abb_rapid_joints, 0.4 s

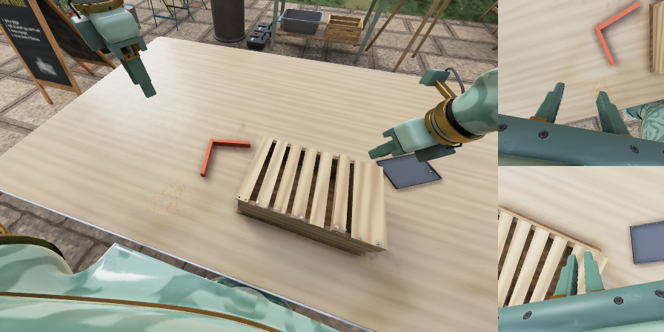R joints 103 53 -84 119 -124 92 6, 518 -178 140, 25 22 -94, 56 -83 -4, 11. L joints 148 66 -115 114 -109 119 -25, 452 331 245, -1 0 -100, -50 -86 1, 49. Torso joints 201. Base. Head 18 57. Camera 196 22 460, 52 17 -84, 31 -95 0
T_ROB_R: MoveAbsJ [102.9,53.0,-83.9,119.1,-124.3,92.0,5.5], vmax, fine, tool0;
T_ROB_R: g_MoveTo 11.1;
T_ROB_L: MoveAbsJ [147.5,65.7,-115.3,113.7,-109.1,118.8,-24.9], vmax, fine, tool0;
T_ROB_L: g_MoveTo 48.9;
Set_torso [200.9];
Set_base [0.0,0.0,0.0];
Set_head [18.0,56.9];

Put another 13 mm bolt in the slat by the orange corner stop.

T_ROB_R: MoveAbsJ [90.8,65.9,-78.5,112.0,-118.5,66.7,-7.0], vmax, fine, tool0;
T_ROB_L: MoveAbsJ [147.6,65.7,-115.3,113.8,-109.1,118.9,-24.8], vmax, fine, tool0;
Set_base [0.0,0.2,0.0];
